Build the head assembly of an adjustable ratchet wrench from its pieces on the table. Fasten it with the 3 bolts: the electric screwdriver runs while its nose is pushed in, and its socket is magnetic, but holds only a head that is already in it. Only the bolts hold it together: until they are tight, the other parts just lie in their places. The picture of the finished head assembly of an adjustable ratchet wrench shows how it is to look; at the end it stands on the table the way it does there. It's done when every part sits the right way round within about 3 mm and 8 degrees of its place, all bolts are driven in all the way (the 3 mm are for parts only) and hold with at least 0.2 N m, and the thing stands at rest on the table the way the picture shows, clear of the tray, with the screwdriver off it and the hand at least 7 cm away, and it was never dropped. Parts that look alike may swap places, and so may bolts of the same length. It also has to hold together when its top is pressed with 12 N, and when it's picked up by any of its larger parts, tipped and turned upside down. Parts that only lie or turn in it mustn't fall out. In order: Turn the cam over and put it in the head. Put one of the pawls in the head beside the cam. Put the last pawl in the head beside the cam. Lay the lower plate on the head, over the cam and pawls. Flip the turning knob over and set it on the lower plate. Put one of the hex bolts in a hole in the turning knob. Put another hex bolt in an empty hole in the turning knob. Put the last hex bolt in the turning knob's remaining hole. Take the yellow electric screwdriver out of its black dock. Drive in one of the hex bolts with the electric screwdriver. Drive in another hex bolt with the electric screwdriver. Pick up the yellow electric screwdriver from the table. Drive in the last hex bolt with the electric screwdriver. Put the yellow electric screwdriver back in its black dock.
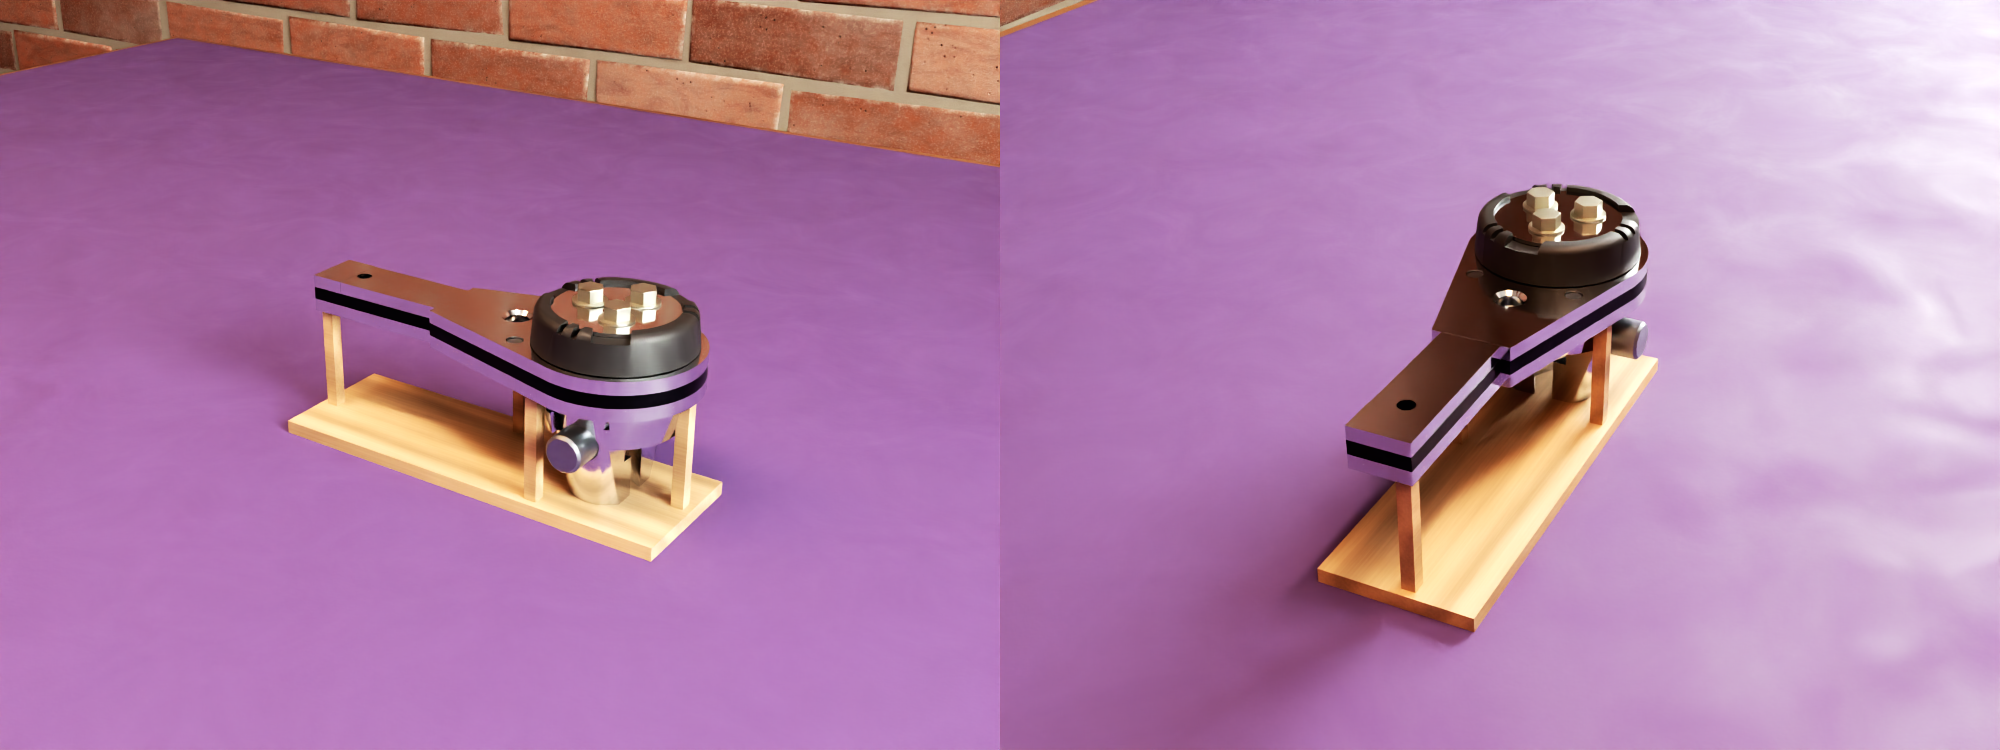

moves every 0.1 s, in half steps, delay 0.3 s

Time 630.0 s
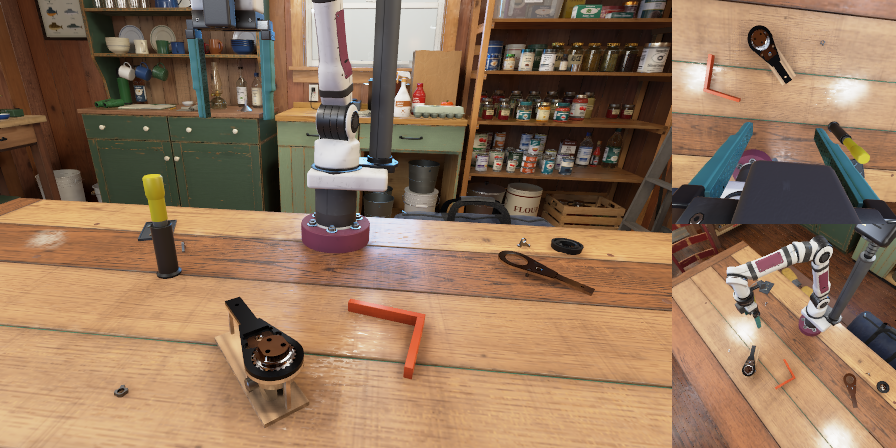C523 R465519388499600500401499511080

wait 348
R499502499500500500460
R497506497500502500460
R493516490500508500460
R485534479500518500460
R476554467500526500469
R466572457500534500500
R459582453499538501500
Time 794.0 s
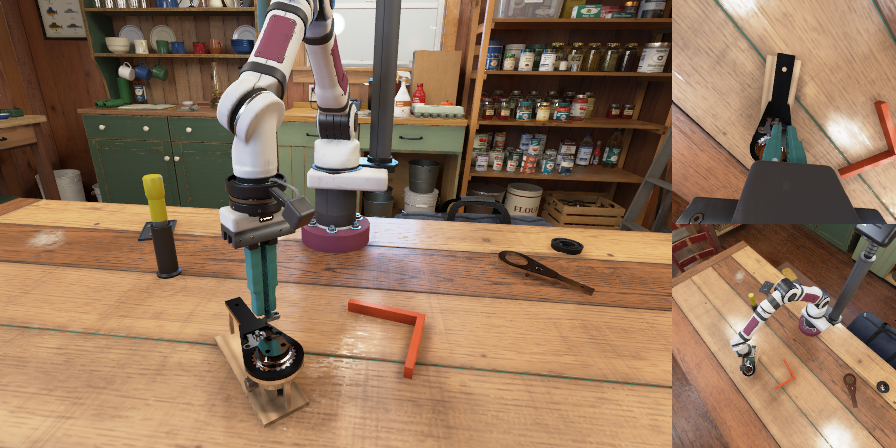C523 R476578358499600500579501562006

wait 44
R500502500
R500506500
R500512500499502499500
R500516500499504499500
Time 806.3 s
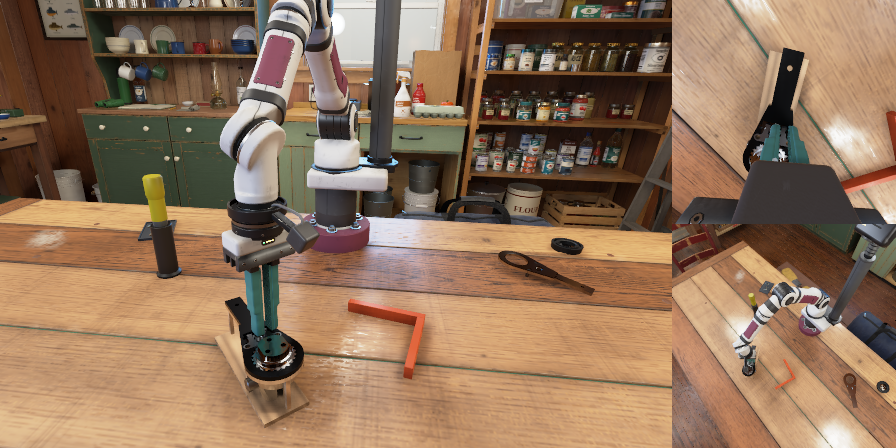C523 R476585358499600499574501567010

R500494500
R500482500
R500474500
R500472500
R500478500
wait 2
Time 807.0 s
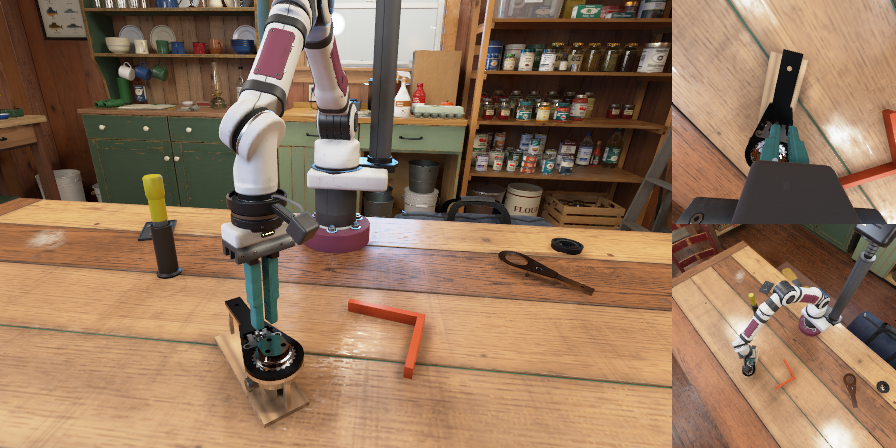C523 R476582358499600499574501567010

hold
hold
hold
hold
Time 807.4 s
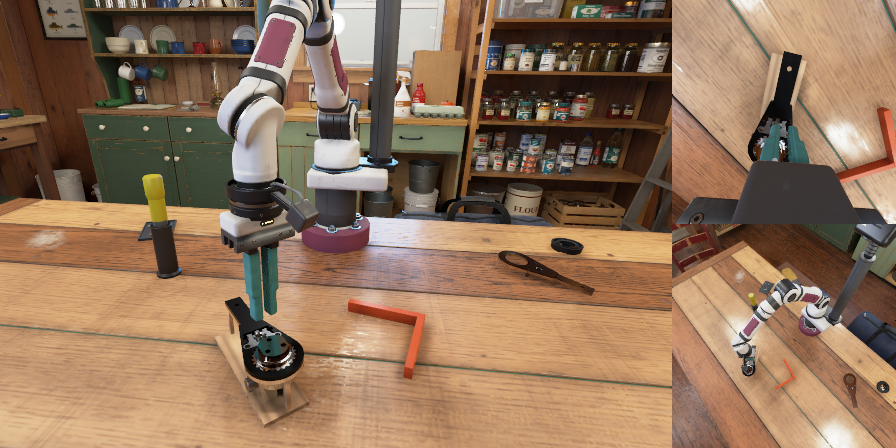C523 R476579358499600499574501567010

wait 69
R500500500500500500530
R504498501500498500500
R510498504501494499500
R528494511501482499500
R549492521501468499500
R569488530504454499500
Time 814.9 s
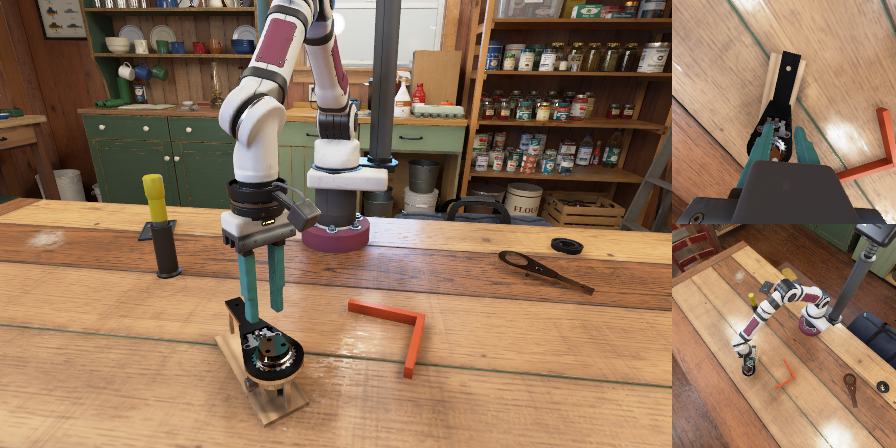C523 R477579358499600499574501568034

R582486537506444497500
R590484543504438496500
R595484544506436494500
R596486543507436496500
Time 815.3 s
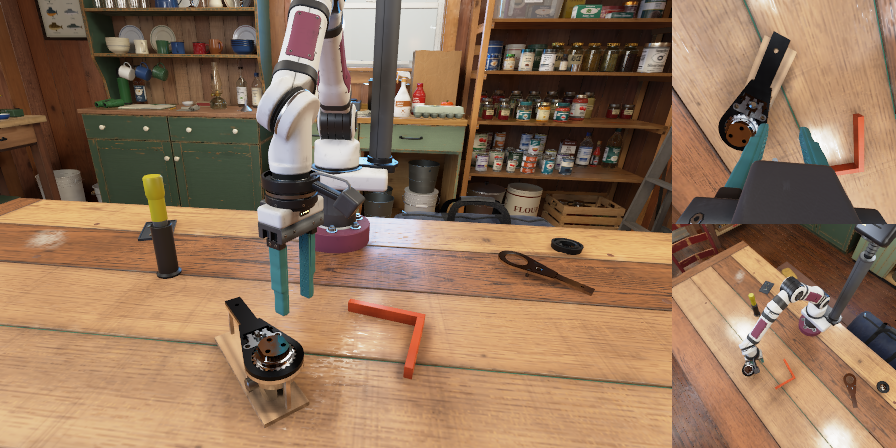C523 R489577363500600501553499585040

R595488541507438496500
R595490541506436494500
R595492544507436493500
R593496543507436493500
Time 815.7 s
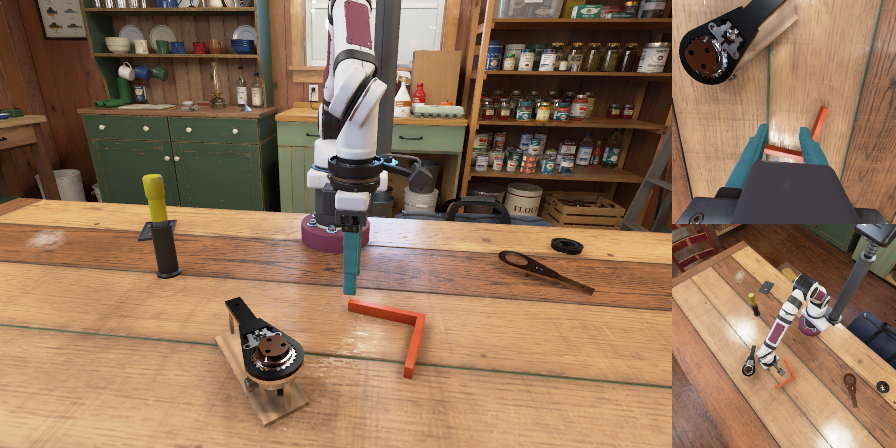C523 R509574372500600505510495599040

R595498541507436493500
R595500541509438494500
R596504543507438496500
R595506544507436493500
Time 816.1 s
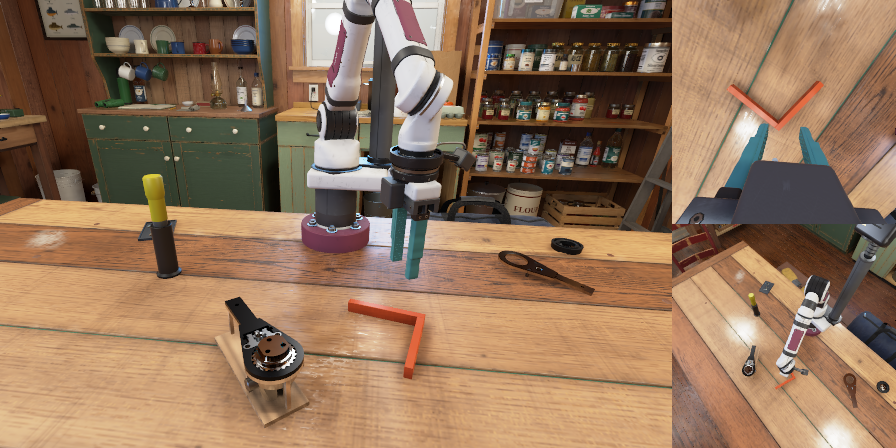C523 R529573380500600509463492593040

R595508544507436493500
R595512541507438493500
R595516541507438493500
R595520541510436493500
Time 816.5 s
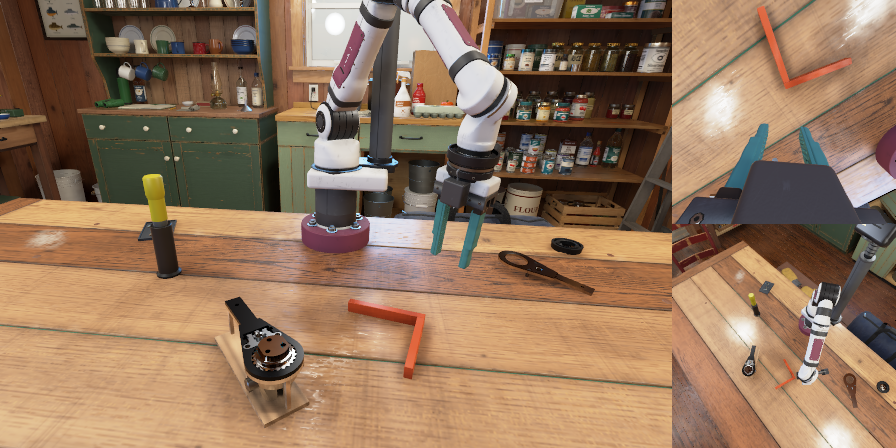C523 R549573389497599513425489566040

R595522541510436493500
R595524541509438492500
R595526541507438493500
R593530543509438494500
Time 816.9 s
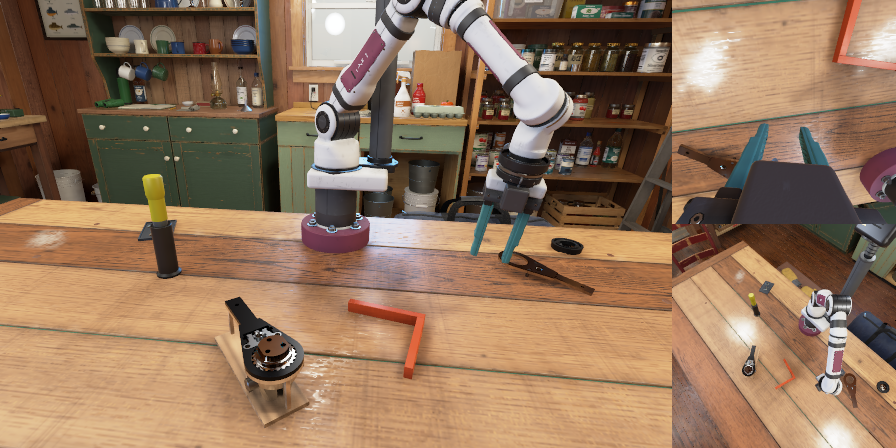C523 R568577398493598516404489525040

R592532541510438493500
R595532541510436493500
R595532541510438493500
R588532537510442493500
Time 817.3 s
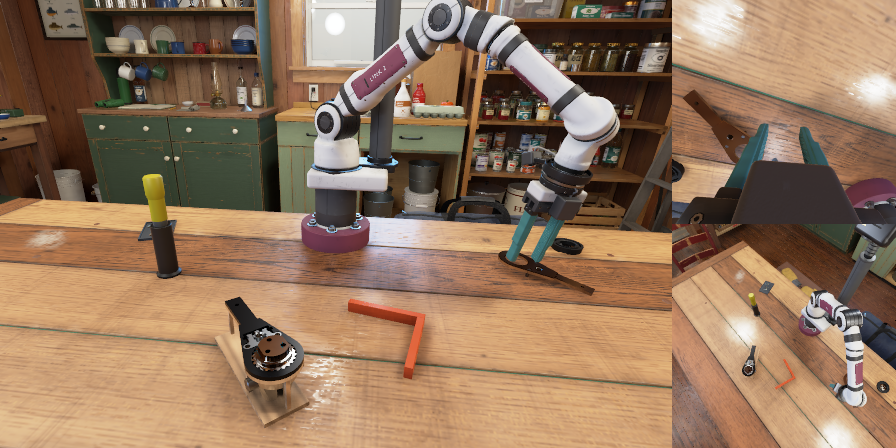C523 R588583407487598518403491479040

R580530533510448493500
R559524526507462496500
R538518516504476496500
R521522507501488496500
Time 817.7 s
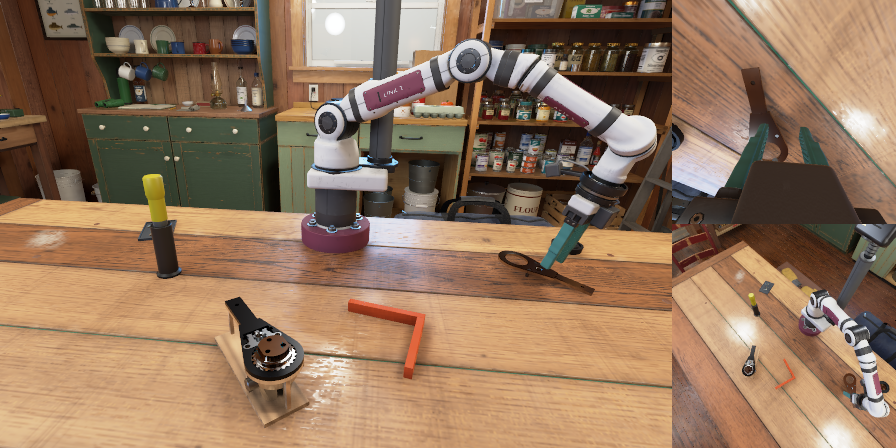C523 R607589415482597518421497439040

R508528503
R503520500
hold
hold
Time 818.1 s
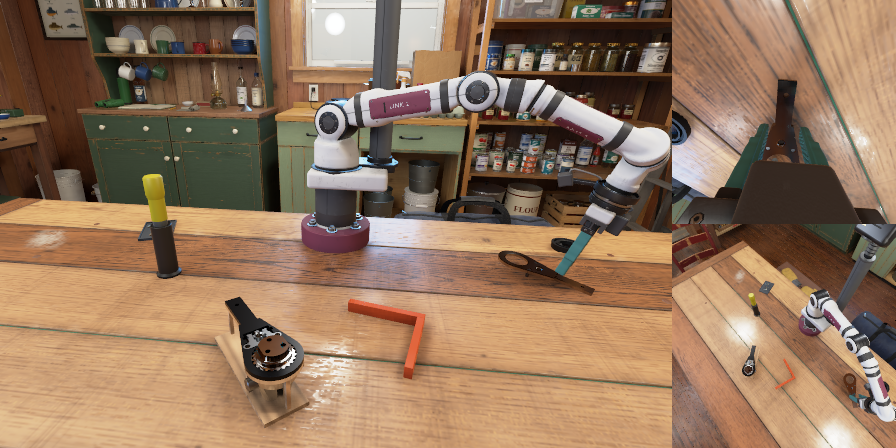C523 R614594418481596518432500427040

hold
hold
hold
hold
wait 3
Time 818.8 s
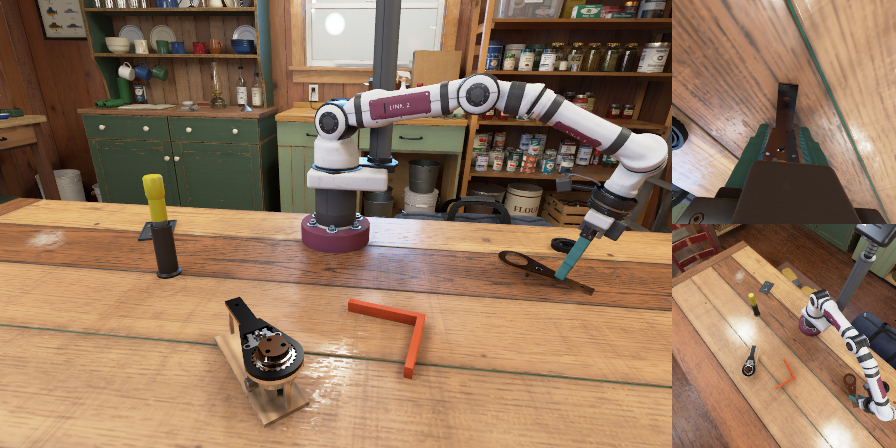C523 R614596418481597518431500427040

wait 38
R500504500
R500510500
R499518501
R499522501
R501520501
R501514501
R500506500
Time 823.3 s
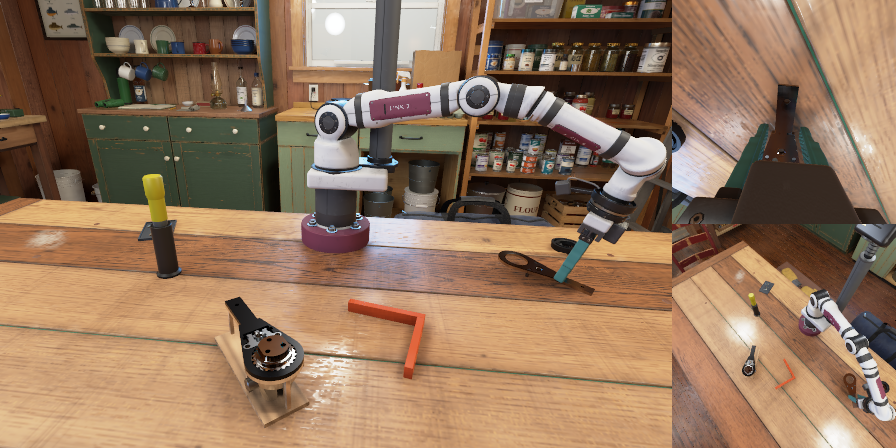C523 R614598418481597518432500427040

hold
hold
hold
hold
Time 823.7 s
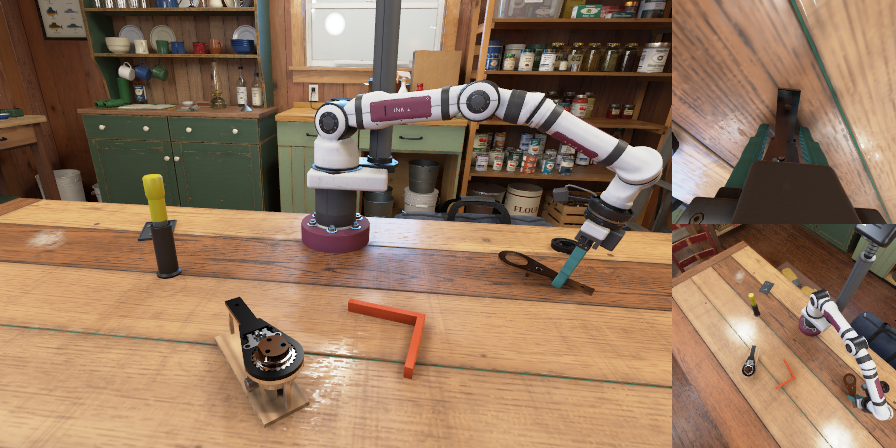C523 R614601418481597518431500427040

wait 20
R500500500500500500460
hold
hold
hold
hold
hold
hold
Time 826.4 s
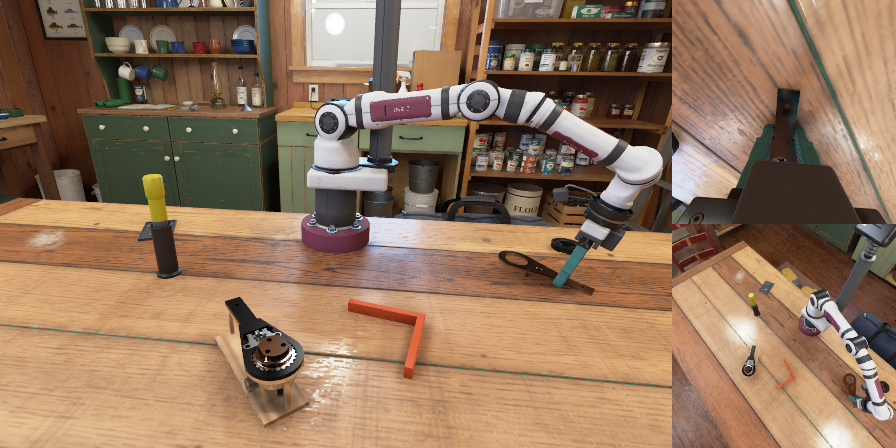C523 R614601418481597518431500427027

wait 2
R500498500
R500496500
R497488503
R493478504500500500500
R492470503
R492468503
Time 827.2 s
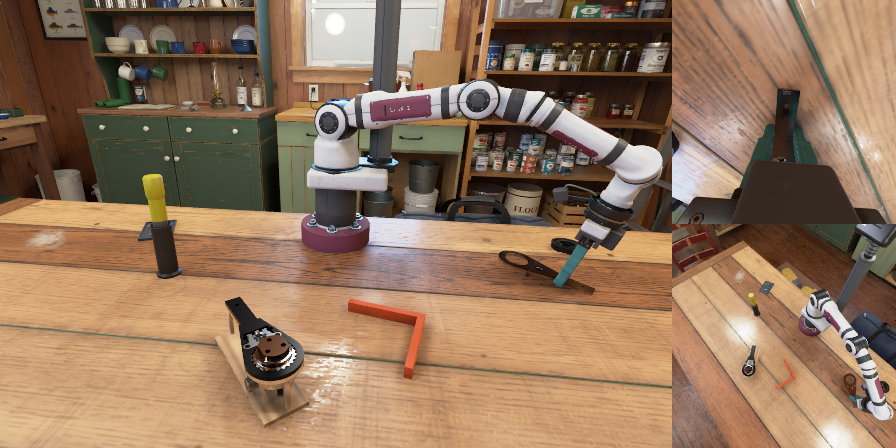C523 R614600418482597518431500427023

R487468501500504503500
R483472500500508503500
R472476494499516501500
R460478486499524501500
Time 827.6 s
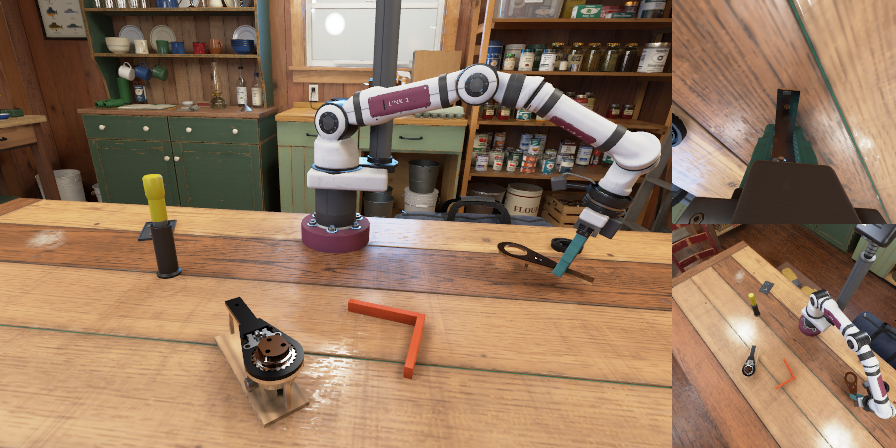C523 R612595419482597517431500427023

R451476481497532503500
R446474480497536503500
R444474480496538501500
R442474479497538503500
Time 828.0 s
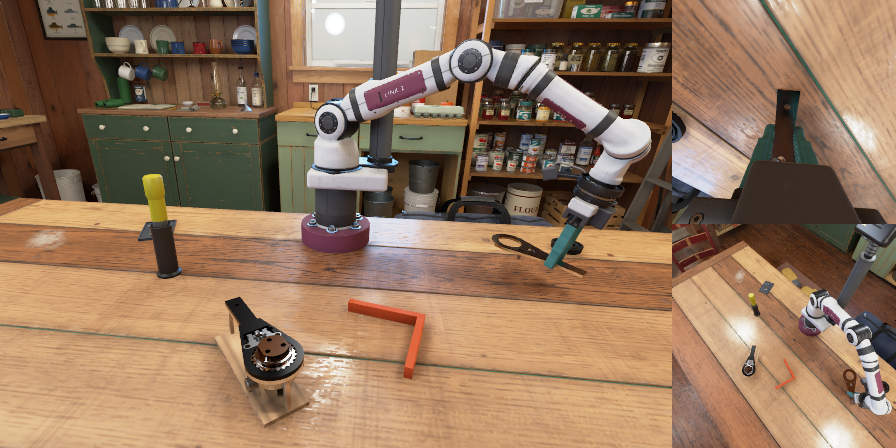C523 R606590417485597518422499438023

R442476479497538503500
R442478479497540503500
R442478479496540504500
R442478479499538504500
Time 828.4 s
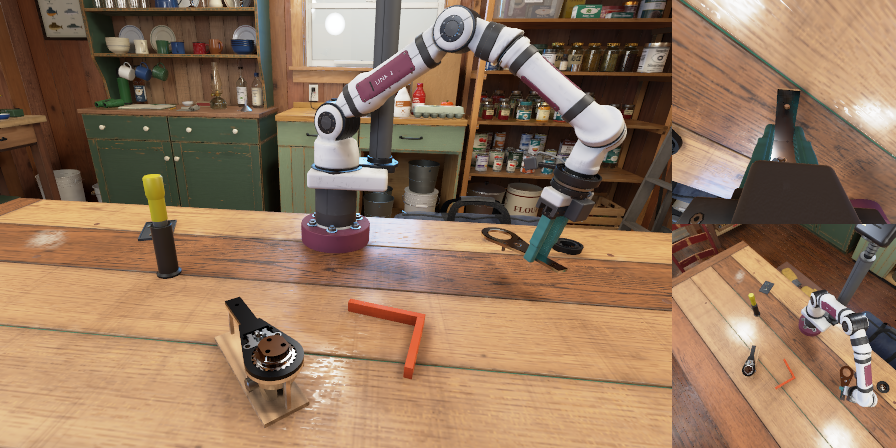C523 R594585413490598519408498462023

R441478477499538504500
R442480476497538503500
R444482477497538503500
R442482479497540503500
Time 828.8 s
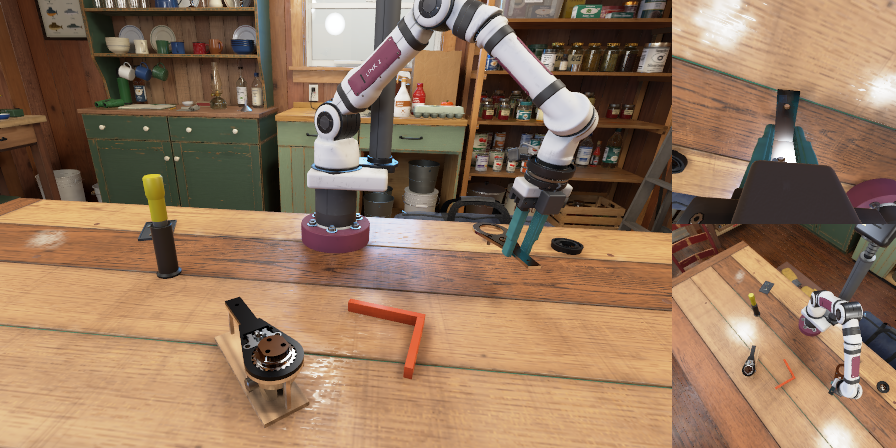C523 R581580408495598518401497490023

R444482477497538503500
R444484477499538501500
R444484477500538503500
R444486477500538503500
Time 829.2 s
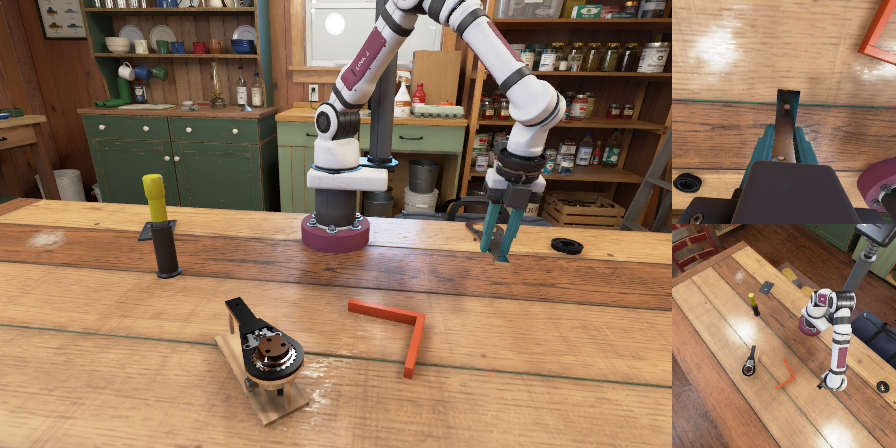C523 R569577404499599516402496519023

R444486477497540503500
R444486477497540503500
R442486476499538501500
R442490476499538501500
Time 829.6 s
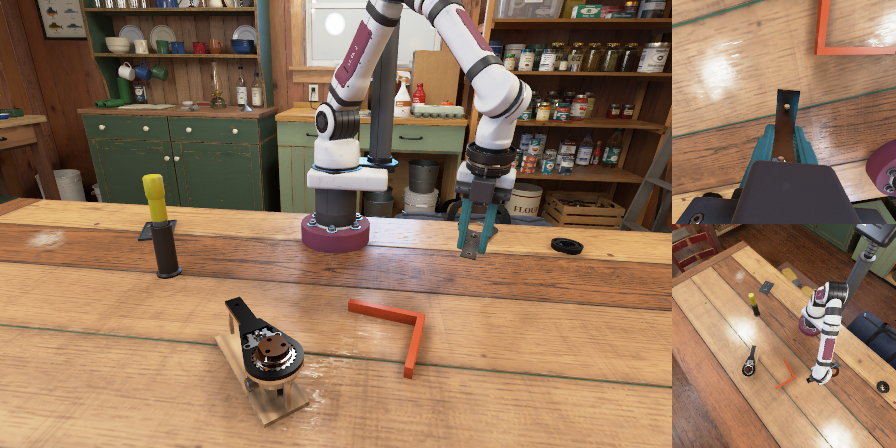C523 R557574399503599515411496546023

R442492476499540501500
R444490477499540501500
R444490477499538501500
R442492476499538501500
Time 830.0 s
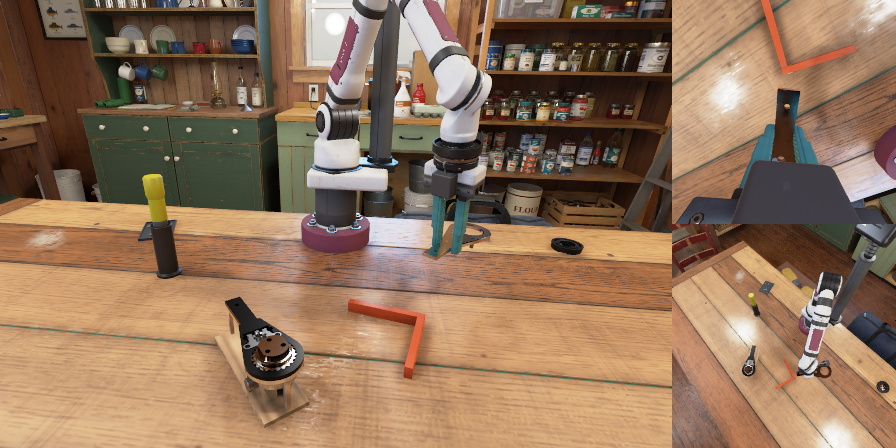C523 R545571394507599511428497570023

R442496476499538501500
R442496476499538501500
R442496476500540500500
R444496474500540500500
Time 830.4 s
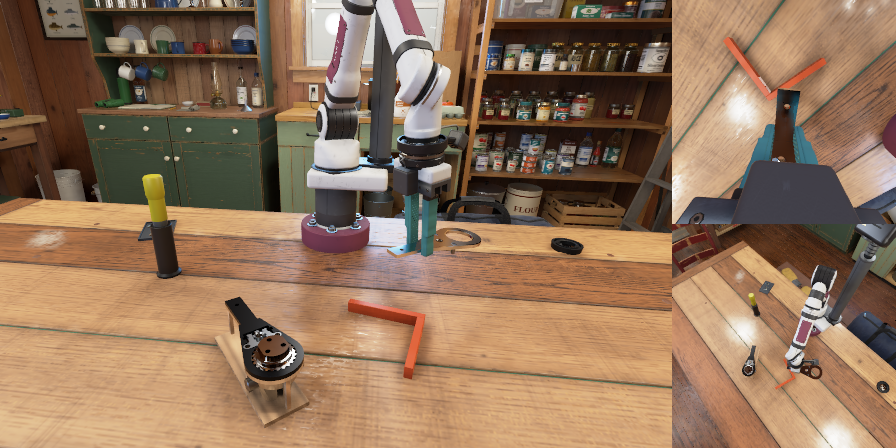C523 R534570390509599508448498585023

R444498474499538501500
R441500474499538501500
R441500474500538500500
R441502474499540499500
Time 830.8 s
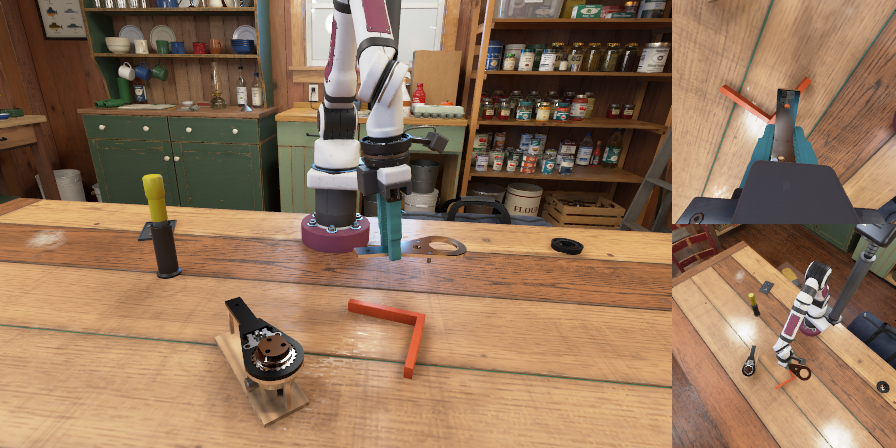C523 R522570385512599505475498597023

R442504476497540500500
R442504476499538501500
R442502476500538500500
R442504476499538499500
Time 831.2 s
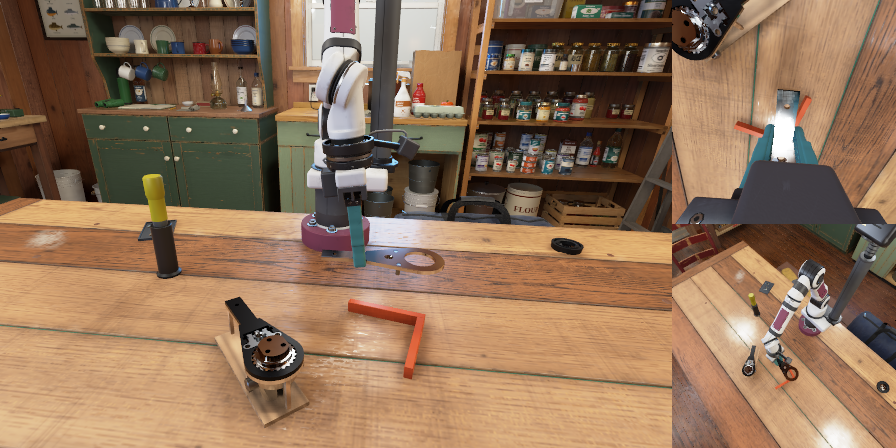C523 R508570380513599500507499600023

R439504476497540500500
R439504476497540500500
R442506476499538499500
R444508474499538499500
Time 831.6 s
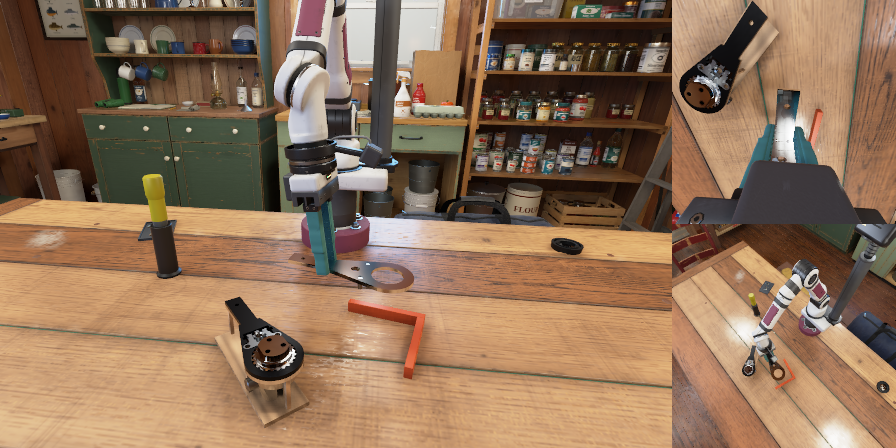C523 R495571375513599496535500594023

R442508473497538500500
R439506473496538499500
R442506476497536497500
R446504477499534499500
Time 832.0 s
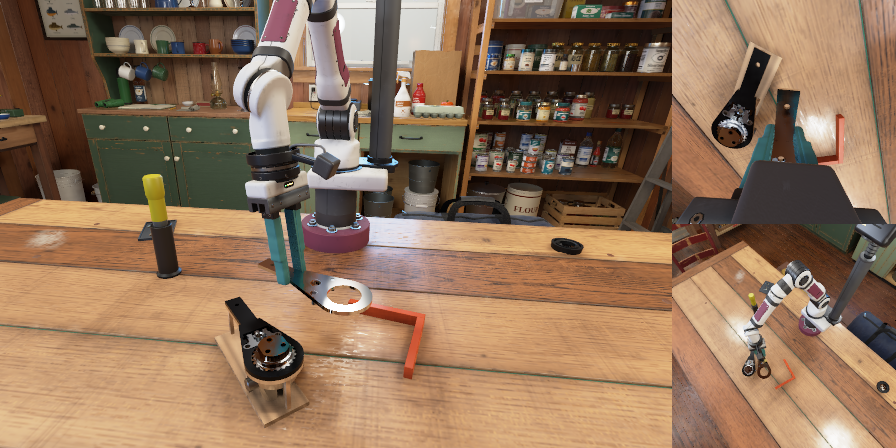C523 R483573370512599491560500580023

R458506483497528500500
R470508487497518500500
R484512493499510499500
R493514496
